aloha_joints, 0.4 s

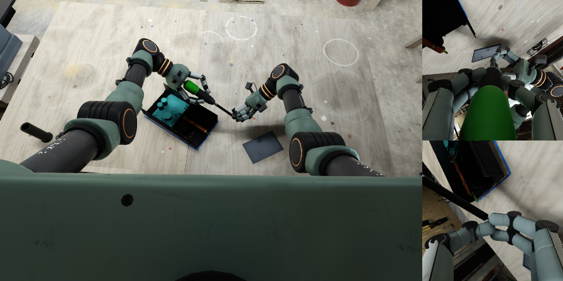R joints 30 0 45 40 -96 62, 485 -89 101, -30 63 -71, 29 -65 -70, 0, tips 0 -6 129, 12 4 131, -12 4 131. L joints 41 -2 35 51 -97 118, 539 34 185, -29 -78 -55, 61 -59 53, 20, tips 0 19 145, 12 -17 146, -12 -19 146. Torso joints 855. Base. Camera 111 1 830, 36 0 -93, 1 -100 0
[0.716, -0.034, 0.607, 0.896, -1.686, 2.068, 0.16, 0.000, 0.019, 0.145, 0.012, -0.017, 0.146, -0.012, -0.019, 0.146, 0.517, 0.000, 0.792, 0.693, -1.673, 1.087, 0.00, 0.000, -0.006, 0.129, 0.012, 0.004, 0.131, -0.012, 0.004, 0.131, 0.855, 0.000, 0.000, 0.000]

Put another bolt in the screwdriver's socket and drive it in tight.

[0.711, -0.032, 0.620, 0.898, -1.691, 2.073, 0.04, 0.000, -0.011, 0.129, 0.012, 0.007, 0.136, -0.012, 0.008, 0.134, 0.511, 0.002, 0.798, 0.693, -1.675, 1.087, 0.00, 0.000, -0.004, 0.129, 0.012, 0.003, 0.130, -0.012, 0.003, 0.130, 0.855, 0.000, 0.000, 0.000]
